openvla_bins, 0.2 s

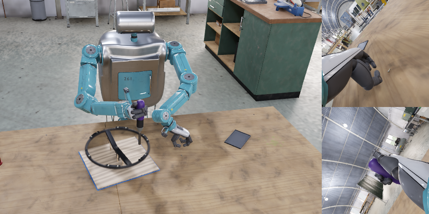R -34 6 1356, 90 -18 -40, -30 43 -85, 0, tips 67 95 78, 21 31 75, 5 28 63. L 106 205 1696, 0 85 53, -98 10 -16, 3, tips 18 -34 107, 18 -60 108, 6 -43 74. Base. Camera 1093, 5 -85 -52

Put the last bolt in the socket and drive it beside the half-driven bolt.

128 128 128 128 128 128 0 128 128 128 128 128 128 128 128 128 128 128 128 128 128 128 9 128 128 128 128 128 128 128 128 128 128 128 128
